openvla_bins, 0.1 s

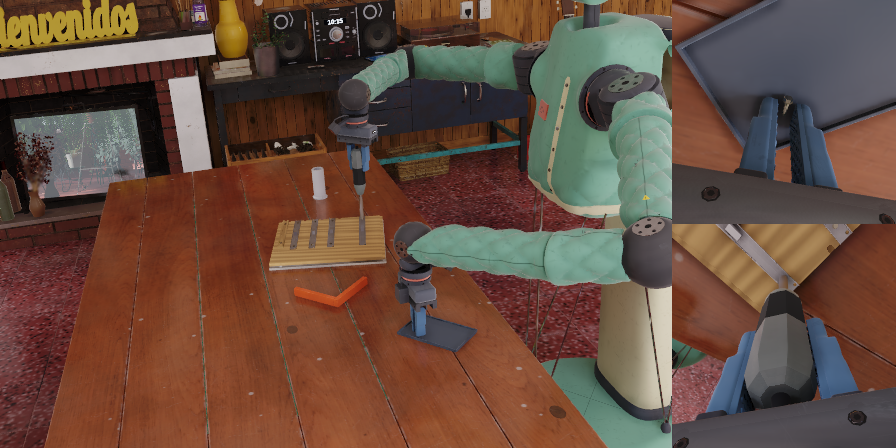R 67 -168 2200, 8 92 39, -82 -16 54, 34. L 182 229 1682, 9 92 39, 27 36 -89, 11. Camera 1659, -8 -92 -39

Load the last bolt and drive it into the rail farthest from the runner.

128 128 128 128 128 128 0 128 128 128 128 128 128 26
